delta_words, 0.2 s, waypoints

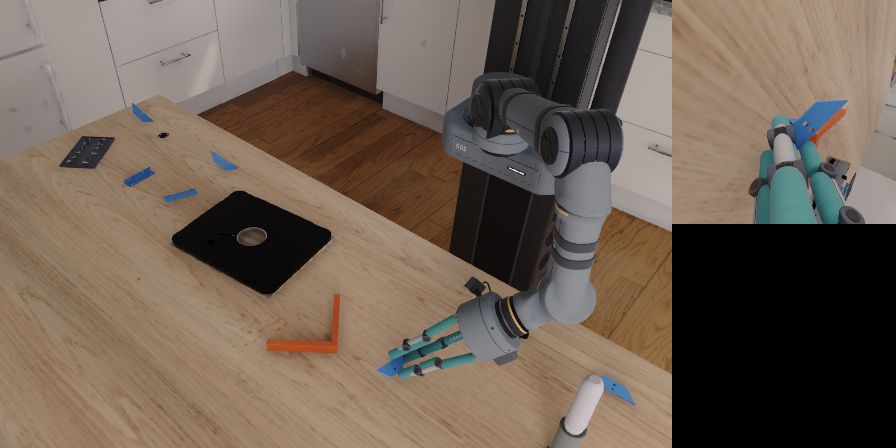R 114 852 648, -77 63 8, -48 -50 -73, 27. Base. Camera 1651, 0 64 77, 100 0 0

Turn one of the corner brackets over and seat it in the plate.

R left 1 up 1 away 2 tipaway 18 ccw 13 tipleft 5 close 2
